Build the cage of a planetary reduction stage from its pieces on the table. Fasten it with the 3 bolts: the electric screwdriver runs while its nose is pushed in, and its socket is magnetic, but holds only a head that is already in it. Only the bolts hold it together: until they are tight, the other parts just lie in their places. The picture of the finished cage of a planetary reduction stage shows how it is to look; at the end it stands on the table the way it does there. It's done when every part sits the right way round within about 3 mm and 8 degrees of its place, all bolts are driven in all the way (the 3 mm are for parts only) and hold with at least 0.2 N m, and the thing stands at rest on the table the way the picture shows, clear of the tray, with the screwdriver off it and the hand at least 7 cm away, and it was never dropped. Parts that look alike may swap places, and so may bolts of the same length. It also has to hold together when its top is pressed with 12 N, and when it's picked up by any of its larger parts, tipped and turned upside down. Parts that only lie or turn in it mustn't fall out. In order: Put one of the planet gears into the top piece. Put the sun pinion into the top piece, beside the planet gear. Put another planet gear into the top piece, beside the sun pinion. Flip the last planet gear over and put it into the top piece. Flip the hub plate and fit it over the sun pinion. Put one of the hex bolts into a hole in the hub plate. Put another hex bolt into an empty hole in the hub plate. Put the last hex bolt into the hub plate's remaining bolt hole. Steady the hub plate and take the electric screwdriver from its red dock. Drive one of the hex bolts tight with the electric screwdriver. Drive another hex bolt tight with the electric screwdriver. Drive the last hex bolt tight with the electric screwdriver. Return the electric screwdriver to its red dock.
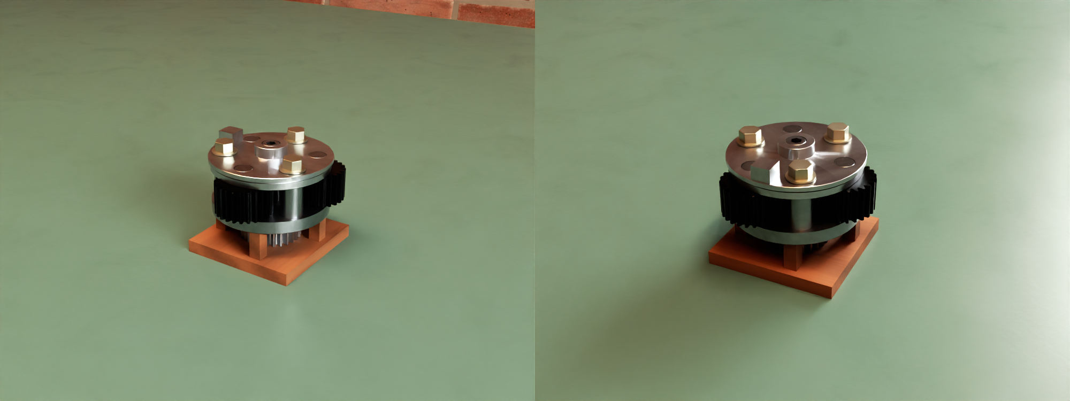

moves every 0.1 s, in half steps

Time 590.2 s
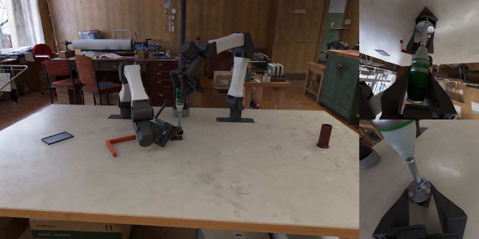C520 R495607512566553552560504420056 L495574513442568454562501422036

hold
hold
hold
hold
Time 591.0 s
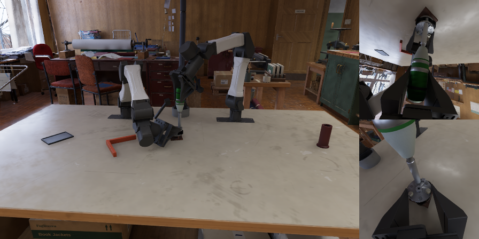C520 R495607512566553552560504420056 L495574513442568454563501422036

hold
L540542529
L542544531516502475500
L545546533
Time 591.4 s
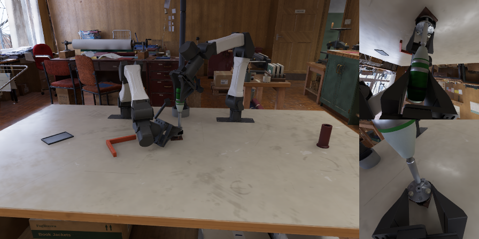C520 R495607512566553552560504420056 L495574513442568454563501422036

L544546531518502475500
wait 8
L540540529516502477500
L526524520511502483500
L511506509505502492500
L498490500500502500500
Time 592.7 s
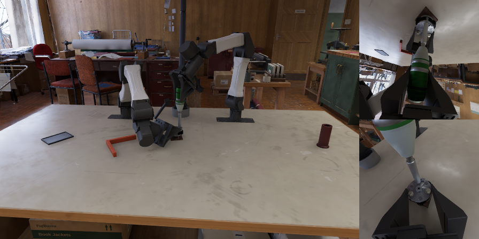C520 R495607512566553552560504420056 L495573513442568454563501423036

L485476493494502506500
L481466487493502511500
L479458486491502513500
L481462489493502511500
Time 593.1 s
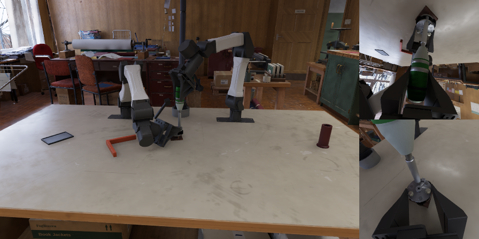C520 R495607512566553552560504420056 L494571512442567454563501422036

L488468495496500506500
L490472499494502506500
L484470499491500513500
L474472502484500521500
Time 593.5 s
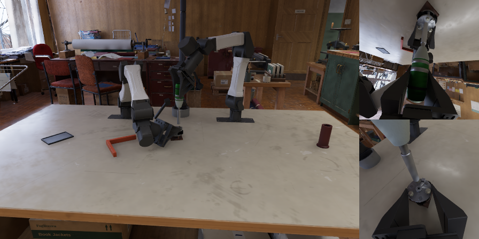C520 R495607512566553552560504420056 L494568513441566453563501422036

L468478504480500528500
L472480502482500525500
L476480500486500521500
hold
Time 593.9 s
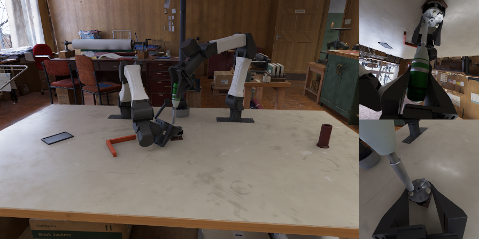C520 R495607512566553552560504420056 L491568515435556449562501422036

hold
L487476491
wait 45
L485478491
L485480491
L485484491
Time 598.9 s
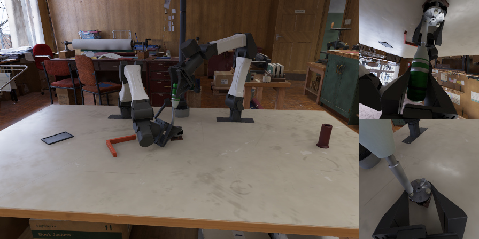C520 R495607512566553552560504420056 L490569515434555449562501421036

L485486491
L485486489
L483484489
L483482487
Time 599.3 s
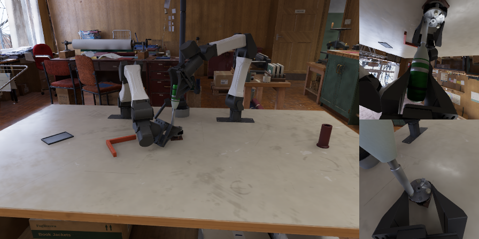C520 R495607512566553552560504420056 L490570515434555449562501421036

L481480485497498510500
L477482484500498504500
L475484482504498498500
L470486478508500493500
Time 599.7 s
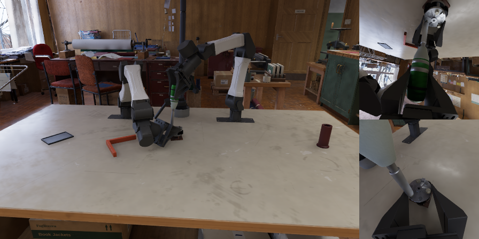C520 R495607512566553552560504420056 L488570513436558450562501422036

L470488478510500493500
L472488480508498495500
L479488486504498500500
L483488489
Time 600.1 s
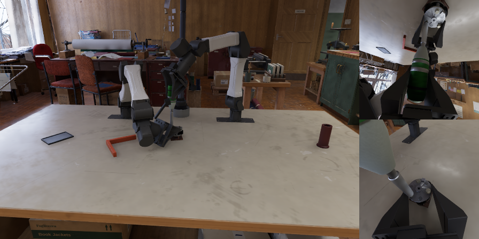C520 R495607512566553552560504420056 L486570511441567454563501422036

hold
L487488493496500506500
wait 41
L492492495498500504500
L500502500500500500500
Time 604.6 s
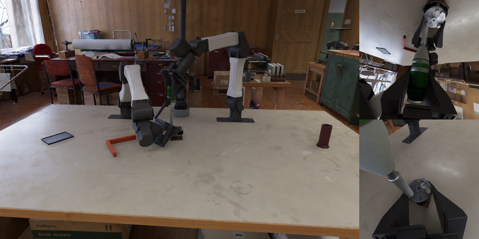C520 R495607512566553552560504420056 L486570511442567454562501422036

L509512507504500496500
L517522513507500489500
L525532516509500485500
L530538520511500483500
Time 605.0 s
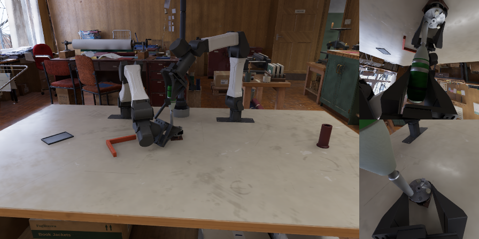C520 R495607512566553552560504420056 L486571512442568455562501422036

L534540522513500481500
L540544523514500479500
L542546525514500477500
L542544527
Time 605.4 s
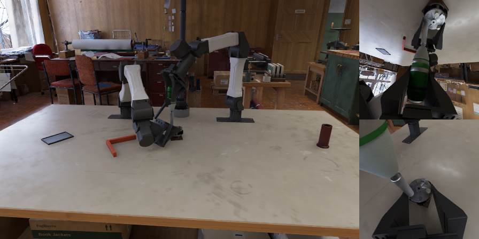C520 R495607512566553552560504420056 L486572512442568455562501422036

hold
L542542525
hold
L542544527
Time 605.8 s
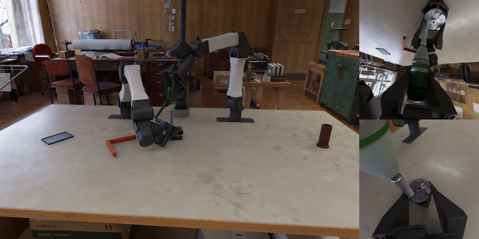C520 R495607512566553552560504420056 L486573512442568455562501422036

hold
hold
L542544527
hold
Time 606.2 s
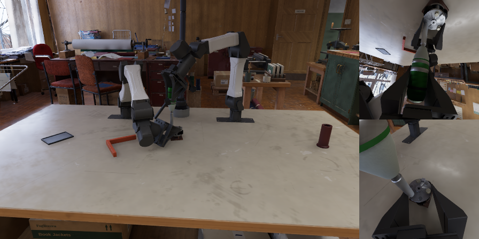C520 R495607512566553552560504420056 L486573512442568455562501422036

L542544525
hold
L542544527
hold
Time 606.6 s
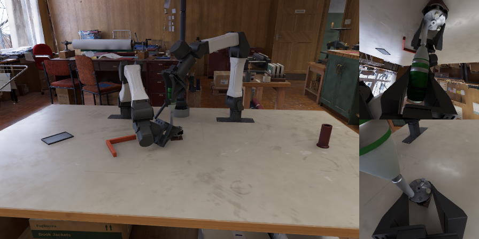C520 R495607512566553552560504420056 L486573512442568455562502422036

L542544525
L542544525
hold
L542544527
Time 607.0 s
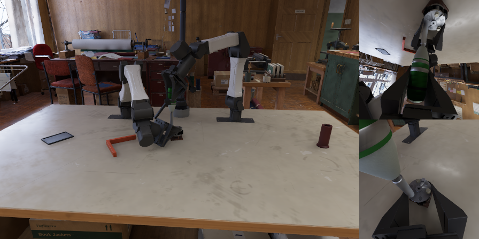C520 R495607512566553552560504420056 L486573512442568455562502422036

hold
L542544525
hold
L540544527
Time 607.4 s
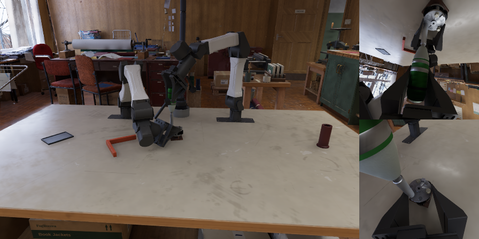C520 R495607512566553552560504420056 L486574512442568455562502422036

hold
hold
hold
hold
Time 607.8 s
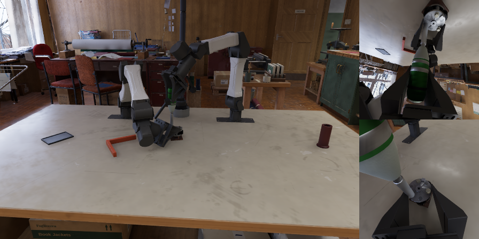C520 R495607512566553552560504420056 L486574512442568455562502422036

hold
hold
hold
hold
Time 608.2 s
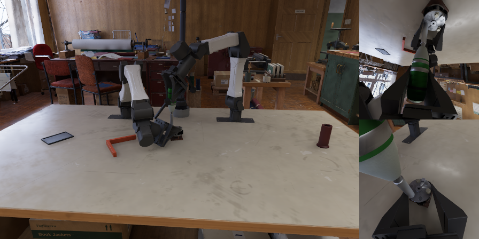C520 R495607512566553552560504420056 L486574512442568455562502422036

hold
hold
L544544527
L546546527516500475500
